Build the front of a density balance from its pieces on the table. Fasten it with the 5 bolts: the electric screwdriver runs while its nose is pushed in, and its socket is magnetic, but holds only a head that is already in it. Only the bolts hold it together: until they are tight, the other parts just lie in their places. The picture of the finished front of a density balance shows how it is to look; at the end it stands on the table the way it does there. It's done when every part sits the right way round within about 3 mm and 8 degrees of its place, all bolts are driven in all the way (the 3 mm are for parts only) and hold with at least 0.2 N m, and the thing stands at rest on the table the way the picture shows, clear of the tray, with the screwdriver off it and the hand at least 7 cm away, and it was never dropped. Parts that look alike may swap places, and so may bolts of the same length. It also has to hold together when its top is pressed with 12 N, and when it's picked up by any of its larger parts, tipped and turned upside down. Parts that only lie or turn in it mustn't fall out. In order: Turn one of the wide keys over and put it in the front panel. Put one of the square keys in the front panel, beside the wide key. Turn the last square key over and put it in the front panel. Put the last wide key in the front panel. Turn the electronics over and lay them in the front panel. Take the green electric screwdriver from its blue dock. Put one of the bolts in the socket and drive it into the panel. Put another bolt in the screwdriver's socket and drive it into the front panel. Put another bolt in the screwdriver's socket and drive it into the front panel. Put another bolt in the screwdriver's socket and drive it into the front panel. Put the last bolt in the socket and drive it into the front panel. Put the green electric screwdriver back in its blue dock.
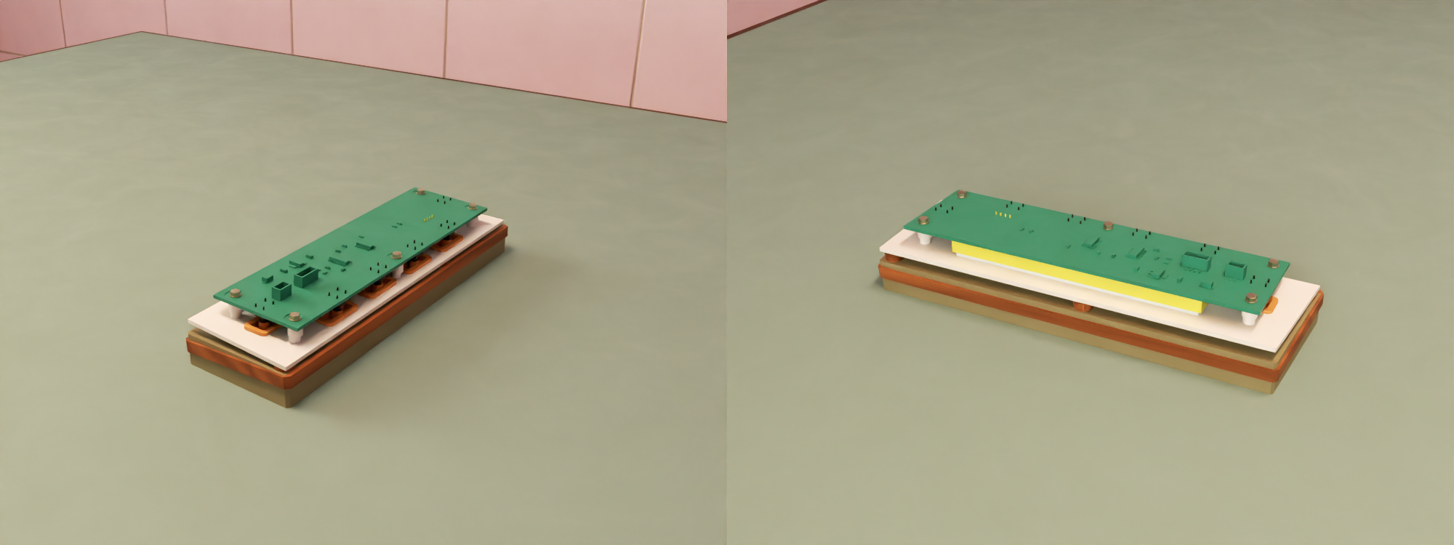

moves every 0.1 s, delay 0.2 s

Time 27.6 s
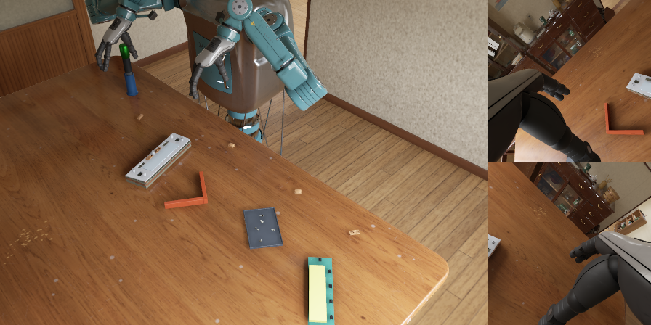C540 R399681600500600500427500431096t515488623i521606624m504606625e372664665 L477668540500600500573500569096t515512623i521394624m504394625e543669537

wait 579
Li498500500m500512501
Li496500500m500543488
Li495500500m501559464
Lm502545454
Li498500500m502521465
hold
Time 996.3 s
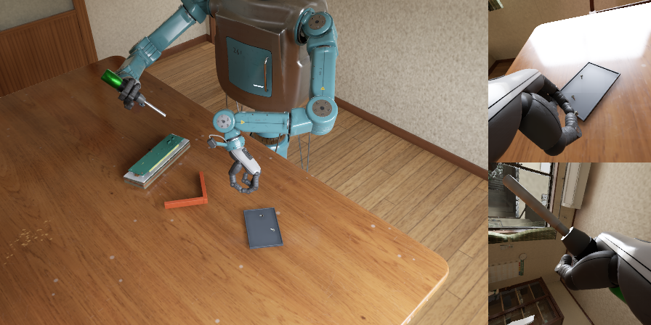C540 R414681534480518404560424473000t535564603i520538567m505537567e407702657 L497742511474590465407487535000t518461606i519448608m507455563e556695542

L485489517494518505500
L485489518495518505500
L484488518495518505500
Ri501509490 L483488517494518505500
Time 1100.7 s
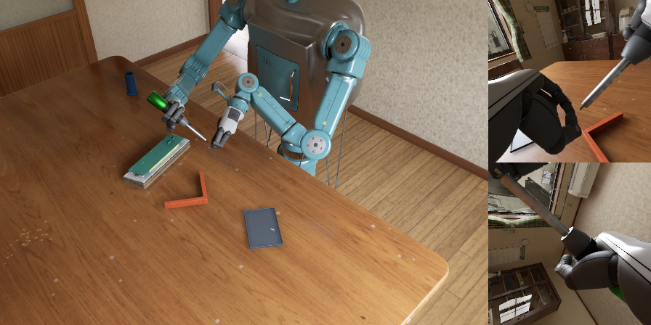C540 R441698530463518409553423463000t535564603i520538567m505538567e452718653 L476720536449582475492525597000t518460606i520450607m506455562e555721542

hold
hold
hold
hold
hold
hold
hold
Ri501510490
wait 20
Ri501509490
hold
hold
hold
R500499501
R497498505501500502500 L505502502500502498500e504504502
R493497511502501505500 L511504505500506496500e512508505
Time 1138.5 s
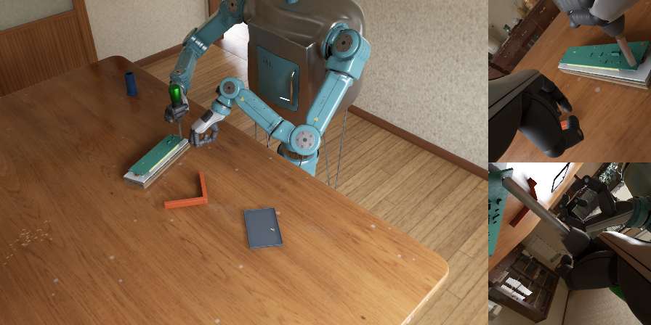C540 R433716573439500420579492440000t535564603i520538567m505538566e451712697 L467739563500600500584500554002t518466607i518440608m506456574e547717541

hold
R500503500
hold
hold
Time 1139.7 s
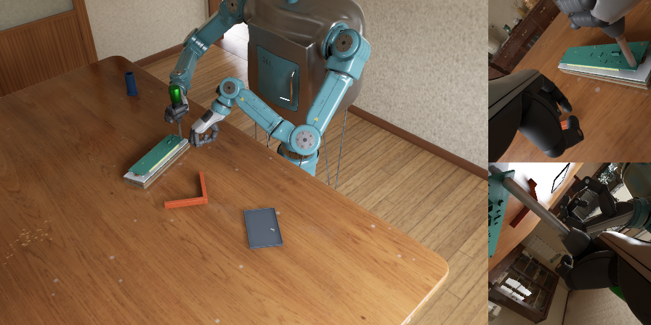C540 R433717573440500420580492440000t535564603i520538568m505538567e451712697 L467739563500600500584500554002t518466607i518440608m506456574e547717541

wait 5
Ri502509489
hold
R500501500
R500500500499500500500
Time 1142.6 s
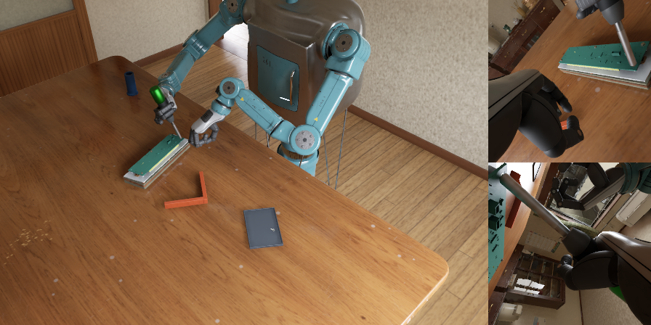C540 R424720574442517420572465440000t535564603i520538567m506538566e452713696 L467739563500600500584500554002t518466607i518440608m506456574e547717541

hold
hold
Rm500508492
R501500500
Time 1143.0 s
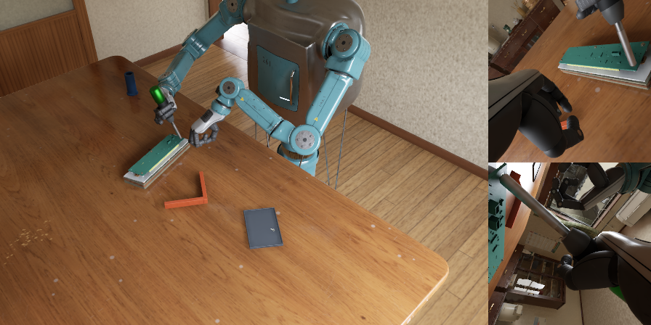C540 R424720574442517420572465440000t535564603i520538567m506538566e451712696 L467739563500600500584500554002t518466607i518440608m506456574e547717541

R501498500
R501497500
R500495500
R500493500
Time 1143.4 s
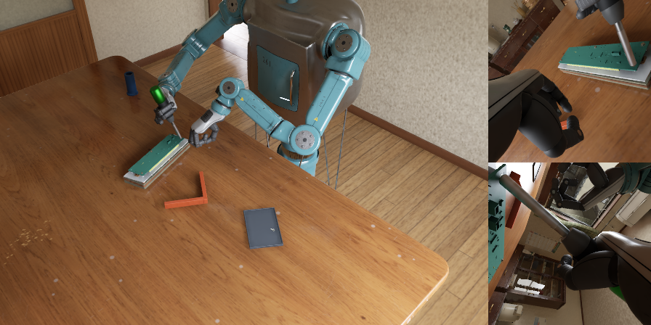C540 R424720574442517420572466440000t535564603i520538567m505538566e451712696 L467739563500600500584500554002t518466607i518440608m506456574e547717541

R500491500
R500489500i501510490
R500488500
R500492500
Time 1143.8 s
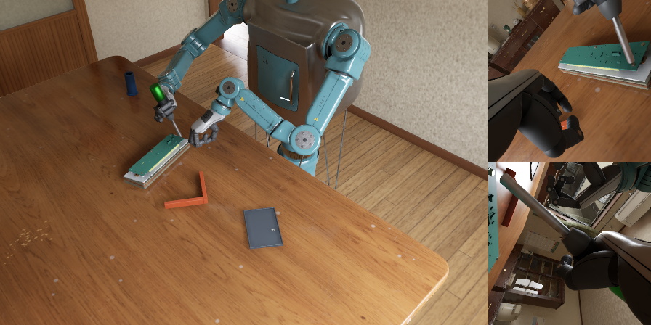C540 R424717574442516420572466440000t535564603i520538567m505538566e450711696 L467739563500600500584500554002t518466607i518440608m506456574e547717541

hold
R500499501
hold
hold
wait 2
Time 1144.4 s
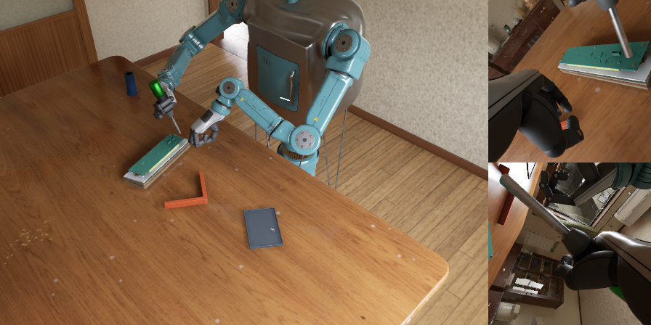C540 R424715574442516420572465440000t535564603i520538567m505538566e449709697 L467739563500600500584500554002t518466607i518440608m506456574e547717541

hold
hold
hold
hold
Rm500508493
hold
hold
hold
hold
Rm500508492
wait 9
Rm501508492
hold
hold
hold
Ri502509490
hold
hold
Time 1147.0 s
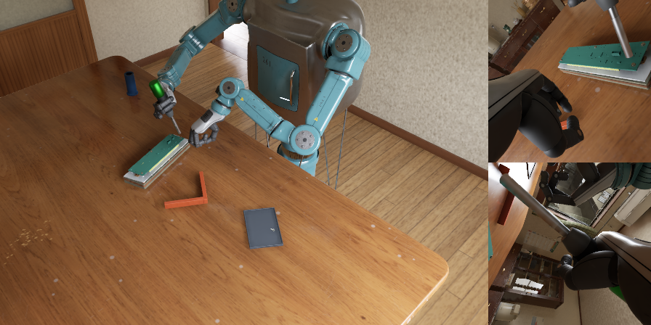C540 R424715574442516420572465440000t535564603i520538567m506538566e449709697 L467739563500600500584500554002t518466607i518440608m506456574e547717541

hold
hold
hold
Rm500507491
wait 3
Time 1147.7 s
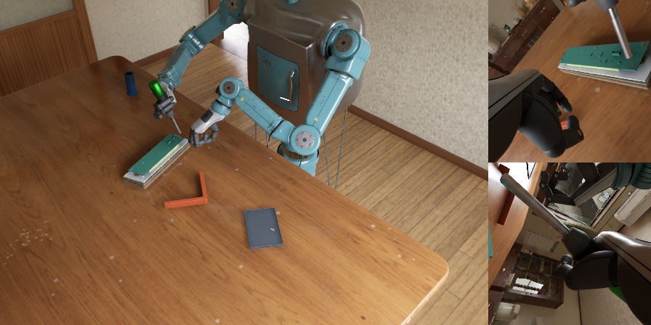C540 R424715574442516420572465440000t535564603i520538567m506538566e449709697 L467739563500600500584500554002t518466607i518440608m506456574e547717541

hold
Rm499508492
hold
hold
Ri501510490m500508492
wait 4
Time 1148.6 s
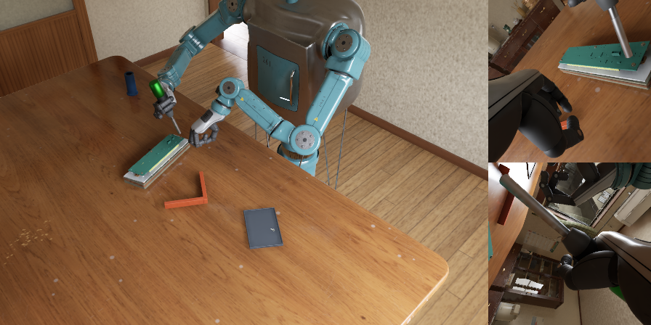C540 R424715574442516420572465440000t535564603i520538567m505538566e449709697 L467739563500600500584500554002t518466607i518440608m506456574e547717541

Rm501508492
hold
hold
hold
hold
hold
hold
hold
Rm500508493
hold
hold
hold
Rm500508492
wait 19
Rm500507491
hold
hold
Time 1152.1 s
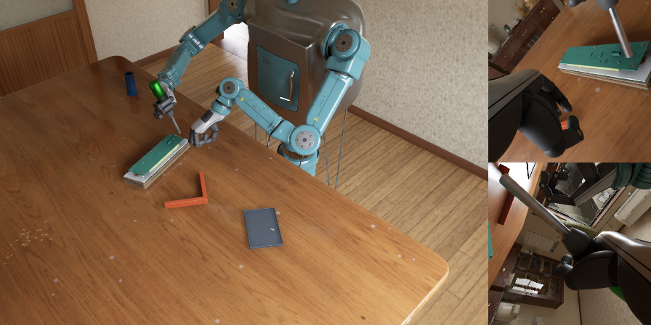C540 R424715574442516420572465440000t535564603i520538567m505538566e449709697 L467739563500600500584500554002t518466607i518440608m506456574e547717541

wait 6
Rm501508492
hold
hold
hold
hold
Rm500508492
hold
hold
hold
hold
hold
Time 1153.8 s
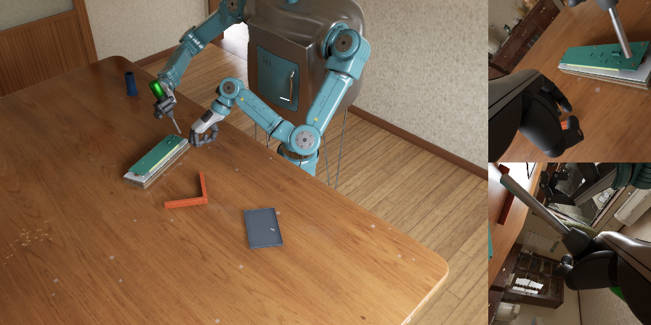C540 R424715574442516420572465440000t535564603i520538567m506538566e449709697 L467739563500600500584500554002t518466607i518440608m506456574e547717541

hold
Rm500508493
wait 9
Ri501509490m500508492
hold
hold
hold
hold
hold
hold
hold
Ri502509490
hold
hold
hold
hold
hold
hold
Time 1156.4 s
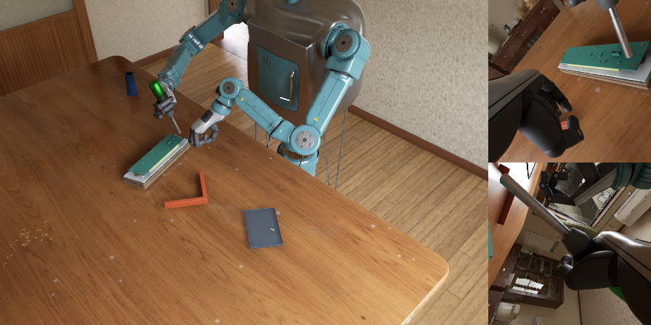C540 R424715574442516420572465440000t535564603i520538567m505538566e449709697 L467739563500600500584500554002t518466607i518440608m506456574e547717541

Rm500507491
hold
hold
hold
Ri501509490m500508492
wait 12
Rm500508493
hold
hold
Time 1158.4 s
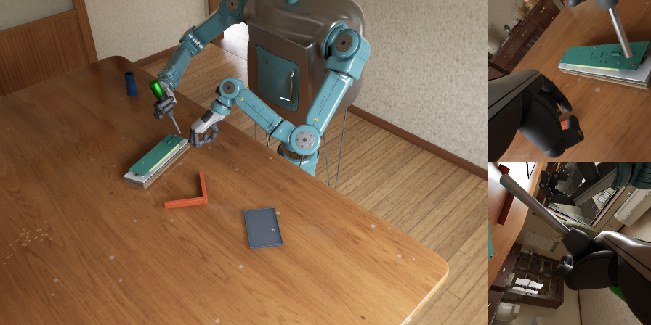C540 R424715574442516420572465440000t535564603i520538567m505538566e449709697 L467739563500600500584500554002t518466607i518440608m506456574e547717541

hold
hold
hold
hold
hold
hold
hold
Rm501508492
hold
hold
hold
hold
hold
hold
Rm500508492
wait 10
Rm499508492
hold
hold
hold
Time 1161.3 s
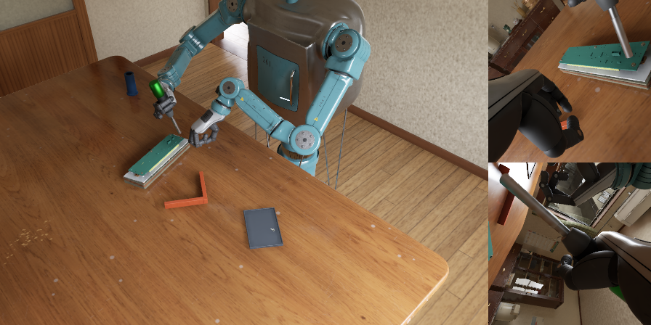C540 R424715574442516420572465440000t535564603i520538567m505538566e449709697 L467739563500600500584500554002t518466607i518440608m506456574e547717541

hold
Rm501507491
hold
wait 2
Rm500508492
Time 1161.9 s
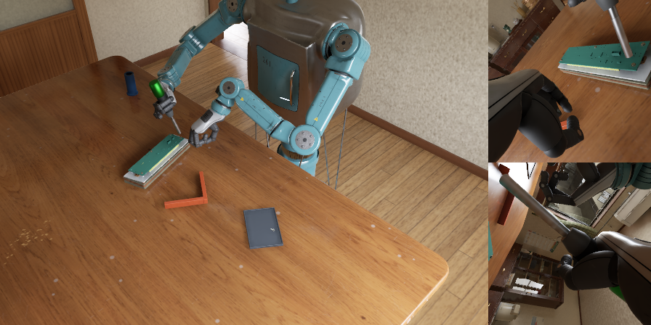C540 R424715574442516420572465440000t535564603i520538567m505538566e449709697 L467739563500600500584500554002t518466607i518440608m506456574e547717541

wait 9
Ri501510491
Rm500508493
hold
hold
hold
Ri501509490
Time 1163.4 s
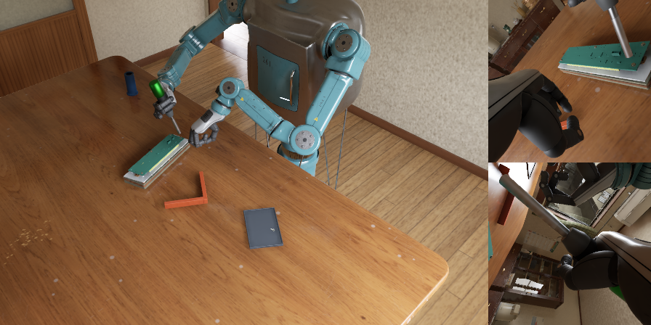C540 R424715574442516420572465440000t535564603i520538567m505538567e449709697 L467739563500600500584500554002t518466607i518440608m506456574e547717541

Rm501508492
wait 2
B503499500
B514498500
B529496500
B541494500
R498501498 B545493501
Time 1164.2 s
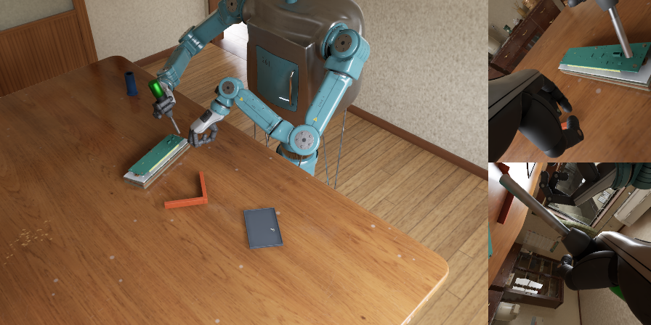C540 R422714573442516420572466440000t535564603i520538567m506538567e447709695 L465738562500600500584501554002t518466607i518440608m506456574e545717540

B539495501
Ri502509490 B524497500
Rm500507491
hold
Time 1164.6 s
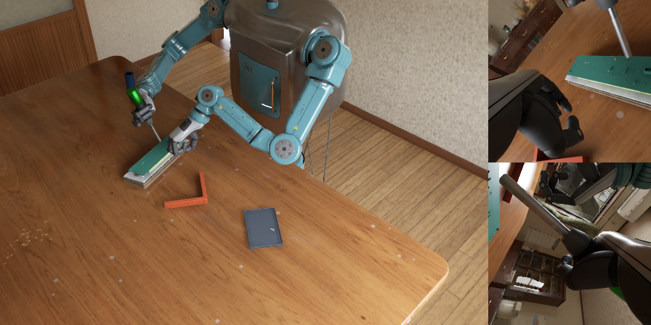C540 R406715562442516420572465440000t535564603i520538567m506538567e431709685 L449739551500600500584500554002t518466607i518440608m506456574e530717530

hold
hold
hold
hold
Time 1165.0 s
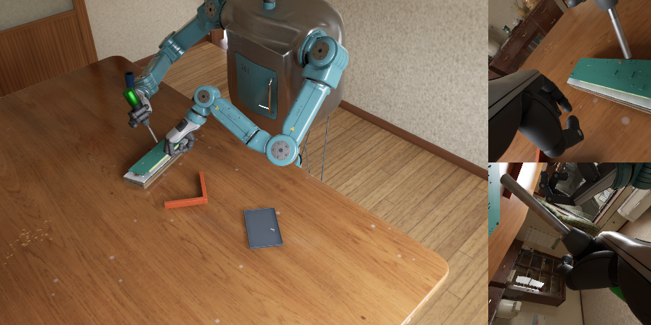C540 R406715561442516420572465440000t535564603i520538567m506538566e430709684 L449739550500600500584500554002t518466607i518440608m506456574e529717529

hold
hold
hold
hold
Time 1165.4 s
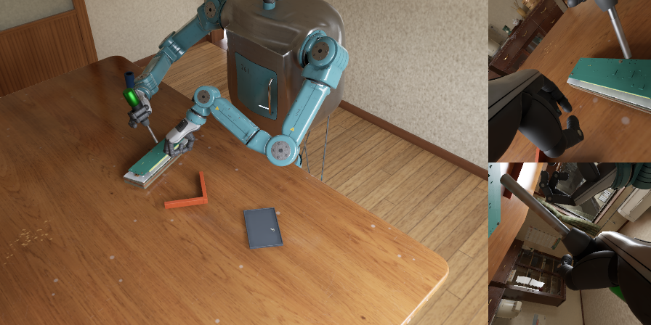C540 R405715561442516420572465440000t535564603i520538567m506538566e430709684 L448739550500600500584500554002t518466607i518440608m506456574e529717529

Rm499508492
hold
hold
Ri501509489
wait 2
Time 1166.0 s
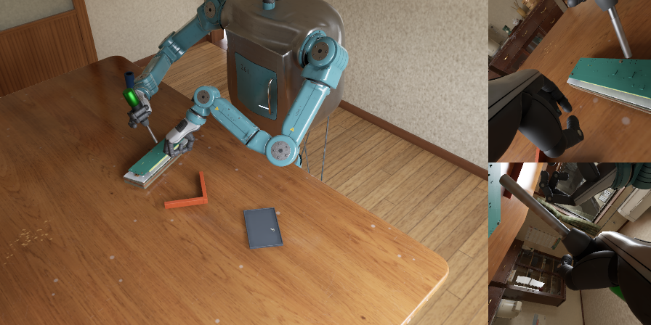C540 R405715561442516420572465440000t535564603i520538567m505538566e430709684 L448739550500600500584500554002t518466607i518440608m506456574e529717529

Ri501509490m501508492
hold
hold
hold
hold
Rm500508493
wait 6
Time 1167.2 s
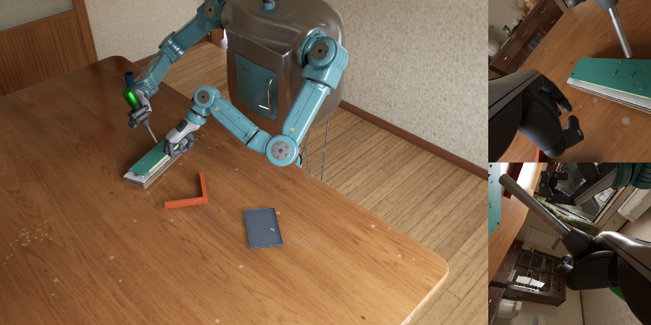C540 R405715561442516420572465440000t535564603i520538567m505538566e430709684 L448739550500600500584500554002t518466607i518440608m506456574e529717529

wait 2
R500496496500500498500 L503501497499503501500
R499489487498499495500m501508492 L511503490498511504500
R498481477496498492500 L521505483498519507500
R497474468495497490500 L527505477497525509500
R498470464494496488500i502509490 L530506475497528510500
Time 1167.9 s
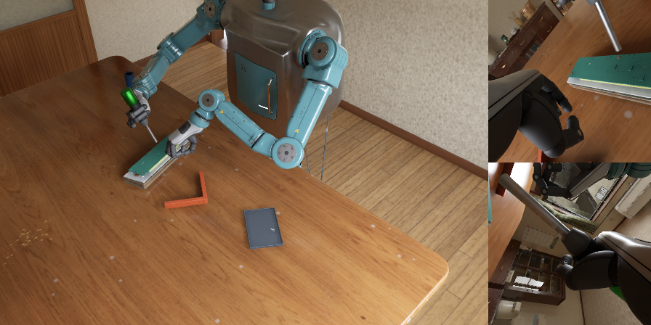C540 R405713559443517420571462441000t535564603i520538567m505538566e429709682 L450739548498600498588503548002t518466607i518440608m506456574e533717526

R498469463494496488500 L529505476499530510500
R498469464494497488500m500508492 L529504476500531509500
R498470464494497488500 L528504475501531507500
R498472466494497488500 L526503474502530506500
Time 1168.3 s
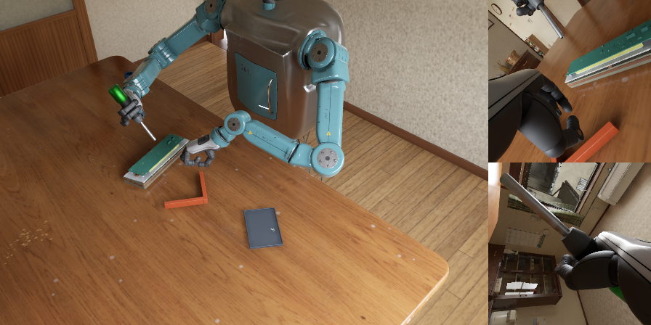C540 R404700542451518415566444450000t535564603i520538567m506538566e422708667 L463742537482598499598518504002t518466607i518440608m506456574e559712511

R498476471495497490500i501510491 L523501475503525505500
R498479476496497491500 L520501476502521504500
R499480479496498492500 L520502478502521503500
R499481479496498493500 L521503477502524502500
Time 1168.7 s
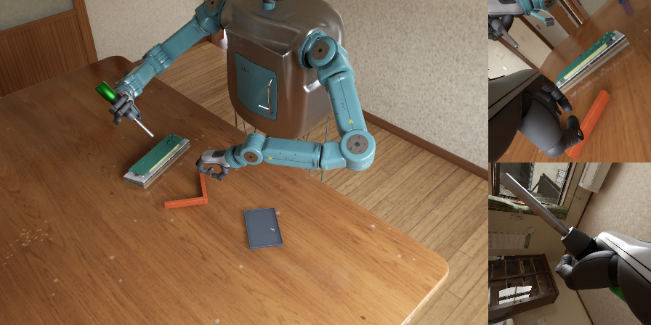C540 R404689528457518411558431458000t535564603i520538567m506538566e420706652 L474743528475596510590527465002t518466607i518440608m506456574e576695501

R499482479497498493500 L523503476501528501500
R499488487498499495500 L524502476501531499500
R500495496 L525502475500532496500
L527503475499532493500
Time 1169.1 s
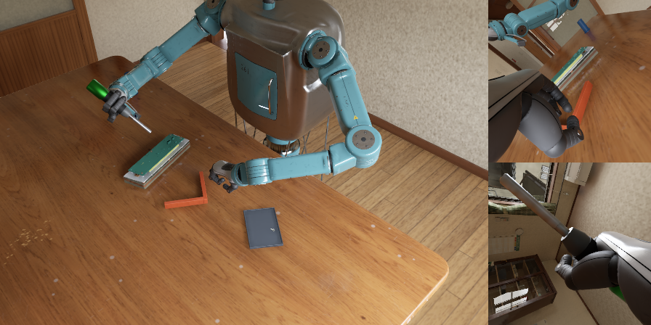C540 R404681519462517409552422464000t535564603i520538567m506538566e420704641 L484744518479596520571529436002t518466607i518440608m506456574e579690499

L529505474497532491500
L529505474495532490500
Ri501509490 L528504474493532490500
L526505476492532491500
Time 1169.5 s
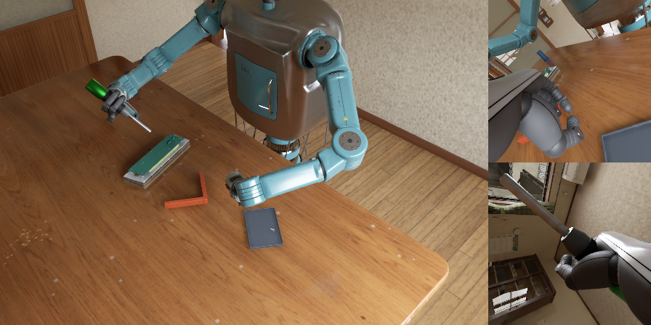C540 R404681518462517409551422464000t535564603i520538567m506538566e420704640 L497746507497597523537523410002t518466607i518440608m506456574e569691498

L525506478491531491500e476491498
Rm499508492 L524507480490531492500
L523508480490531494500
L521508482491528495500e494493498
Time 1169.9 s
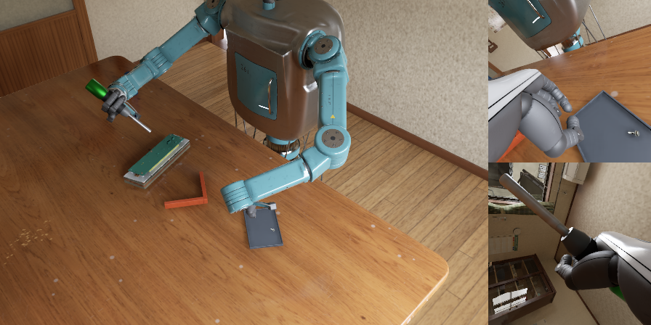C540 R404681518462517409551422464000t535564603i520538567m506538566e420704640 L509748497516598510495510401002t518466607i518440608m506456574e558688497

Ri502509490m500508492 L518506485492523496500
L512503490495514498500e500492497
hold
Rm501508492
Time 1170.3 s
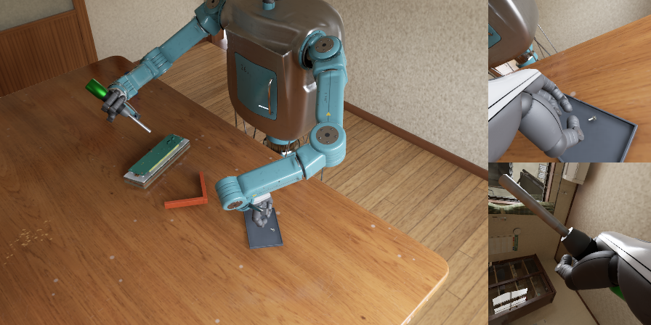C540 R404681518462517409551422464000t535564603i520538567m505538566e420704640 L517751489522597491460501408002t518466607i518440608m506456574e555686496

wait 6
Ri501509490
hold
hold
hold
hold
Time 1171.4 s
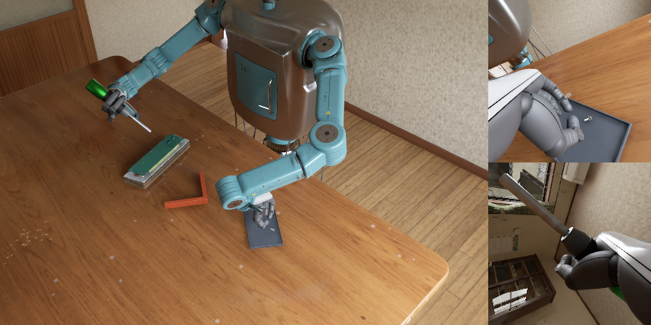C540 R404681518462517409551422464000t535564603i520538567m505538566e420704640 L518751489522597490458500409002t518466607i518440608m506456574e555684495

hold
hold
Rm500508492
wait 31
L501502500
L504505499500501500500
L507509497500502500500
Ri501509490 L507511497500503500500
L505511497
L503509499
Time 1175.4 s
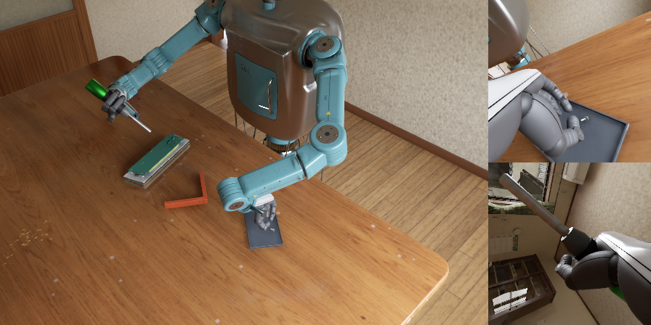C540 R404681518462517409551422464000t535564603i520538567m505538566e420704640 L519753488522597490457500410002t518466607i518440608m506456574e556685495

L501508500499501500500
L500506500
L500504500500500500500
L500502500
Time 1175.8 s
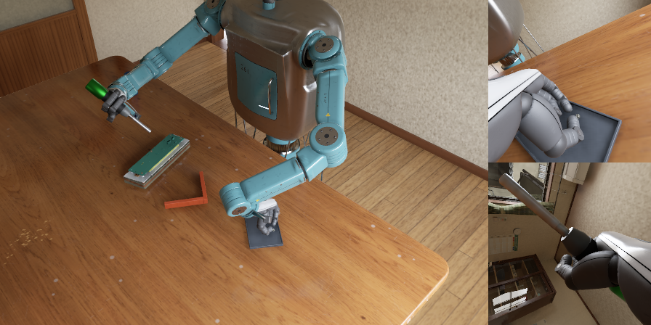C540 R404681518462517409551422464000t535564603i520538567m505538566e420704640 L521758487522597489455500411002t518466607i518440608m506456574e555687496

L500501500
hold
hold
hold
hold
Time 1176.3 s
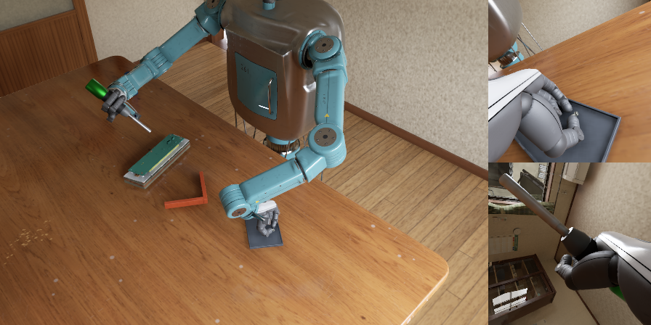C540 R404681518462517409551422464000t535564603i520538567m505538566e420704640 L521759487522597489455500411002t518466607i518440608m506456574e555687496

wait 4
L500501500
hold
hold
L500501500
Lt499500500
hold
hold
hold
L500501500t500498500i501504500
Lt500496500i501505500
Li501505500
L501501500i500505500
Lt500498500i500504500
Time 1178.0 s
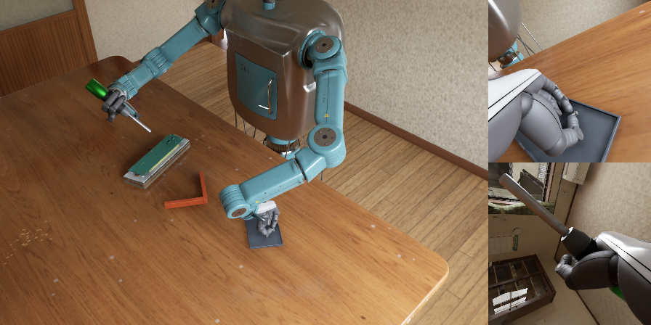C540 R404681518462517409551422464000t535564603i520538567m505538566e420704640 L520759487522597489455500411000t518464606i519443608m506456574e555687496

Rm499508493
Lt500497500
Lt500500499i500502499e503519507
Rm500508492 Lt501498498i501504498m500500498
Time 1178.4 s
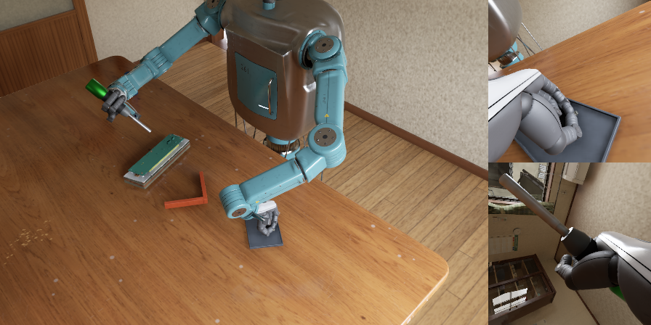C540 R404681519462517409551422464000t535564603i520538567m505538566e420704640 L521759487522597489455500411000t518461606i519448608m506456574e555687496

Li501504497m500500497
Ri502509490m501508492 L500501500t500496498i501504498m500500497
Lm500500497
Lm500500497
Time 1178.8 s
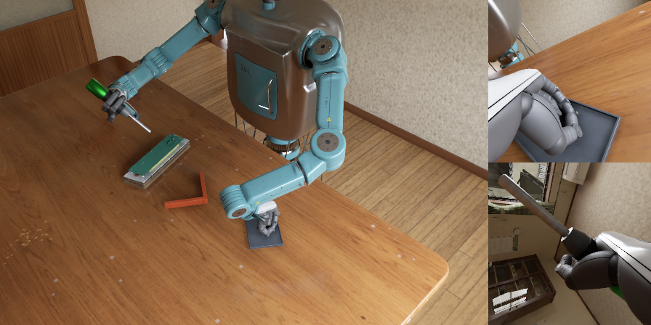C540 R404681518462517409551422464000t535564603i520538567m505538566e420704640 L521759487522597489455500411000t518461606i519448608m507456572e556692498

Lm500500497
Lm500500497
Lm500500497
Lm500500497
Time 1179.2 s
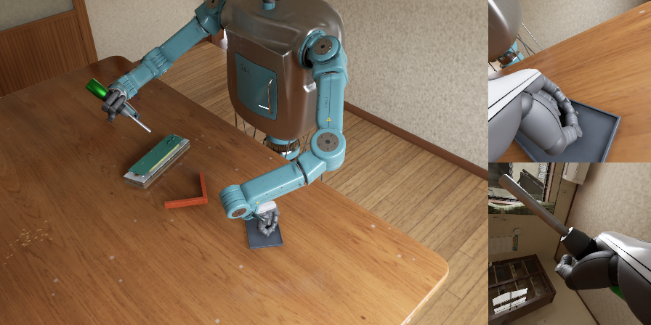C540 R404681518462517409551422464000t535564603i520538567m505538566e420704640 L521759487522597489455500411000t518461606i520449608m507456568e556692498

Lm500500497
hold
Lm500499498
Ri501509490
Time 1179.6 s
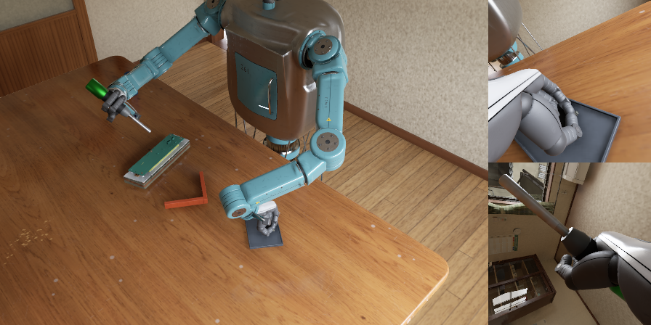C540 R404681518462517409551422464000t535564603i520538567m505538566e420704640 L521759487522597489455500411000t518461606i520449608m507456564e556692498

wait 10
L500500500
L500498500
Rm501507491 L500494500e501493497
R499499500 L499488500e501487494
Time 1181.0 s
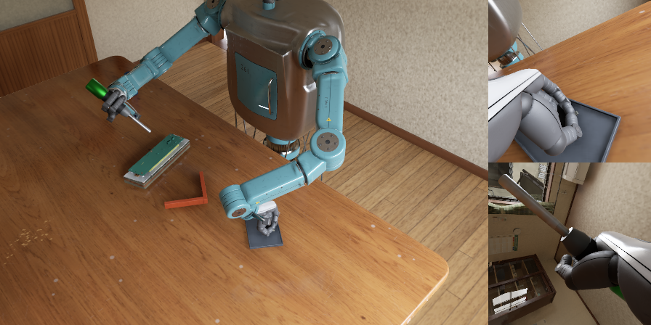C540 R404681518462517409551422464000t535564603i520538567m505538566e420704640 L521759487522597489455500411000t518461606i520449608m507455563e556692498

L498485501500497501500
L495485502500493501500e503488495
R500499500501499500500 L492487504500489502500
Rm500508492 L489490505500485503500
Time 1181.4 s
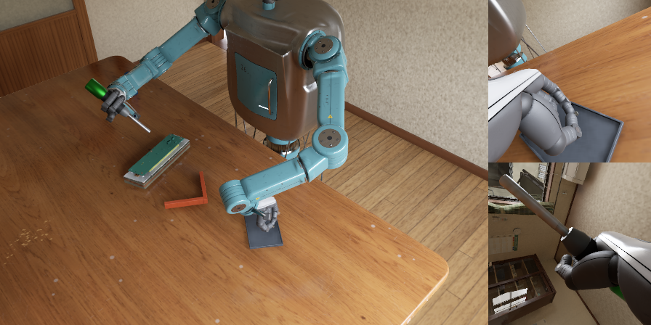C540 R403681518462517409551422464000t535564603i520538567m506538566e420704640 L520754488521597489457500409000t518461606i520449608m507455563e557688496

L488492506500482504500
R501500500 L488493507500481504500t501496499
L488493506500481504500
L487493506499481504500
